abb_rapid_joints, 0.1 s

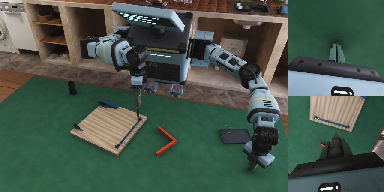R joints 138 11 -86 82 -76 101 -32, 511 -11 251, 0 -4 -100, -97 -26 1, 35. L joints 126 50 -122 49 -68 71 130, 601 547 15, 0 0 -100, 69 72 0, 2. Torso joints 338. Base. Camera 1317 261 889, -76 -23 -60, -27 96 -1
T_ROB_R: MoveAbsJ [137.7,10.7,-85.8,82.1,-76.1,100.9,-31.9], vmax, fine, tool0;
T_ROB_R: g_MoveTo 35.0;
T_ROB_L: MoveAbsJ [126.4,49.7,-122.1,48.6,-67.9,71.0,130.4], vmax, fine, tool0;
T_ROB_L: g_MoveTo 1.8;
Set_torso [338.3];
Set_base [0.0,0.0,0.0];

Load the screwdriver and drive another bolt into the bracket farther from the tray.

T_ROB_R: MoveAbsJ [137.8,10.7,-85.8,82.1,-76.0,100.9,-31.9], vmax, fine, tool0;
T_ROB_R: g_MoveTo 25.2;
T_ROB_L: MoveAbsJ [128.6,50.6,-122.2,50.1,-68.6,72.6,131.2], vmax, fine, tool0;
T_ROB_L: g_MoveTo 0.0;
Set_base [-0.1,0.0,0.0];
